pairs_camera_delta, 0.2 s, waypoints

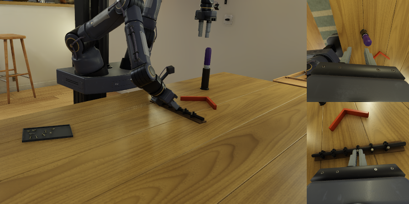R 86 15 1184, 55 49 68, 58 37 -73, 6. L 261 -350 1531, -6 95 30, 58 28 -76, 38. Base. Camera 397, 5 -95 -30

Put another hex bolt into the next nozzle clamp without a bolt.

R: position x=+0 y=+3 z=+1 grip=-6 | L: position x=+0 y=+0 z=+0 | base forward=+0 left=+0 turn_left=+0.0
